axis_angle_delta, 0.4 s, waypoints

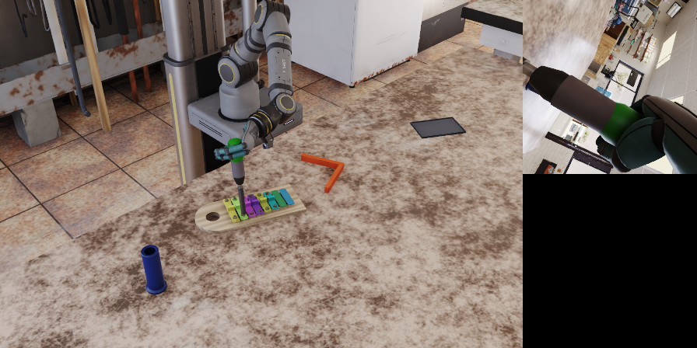R 453 -383 214, -46 -85 -26, 84 -51 19, 0, tips 12 36 101, 17 40 103, 4 36 101. Base. Camera 1393 -1051 967, -62 53 -58, 66 75 -3

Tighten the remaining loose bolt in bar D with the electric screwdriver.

position: 0.1 0.0 -0.6; rotation: 0.50 0.82 0.29 0.1; thumb: 0.7 1.9 -0.8; index: -0.2 -2.3 -1.5; middle: 0.0 -0.1 -0.1
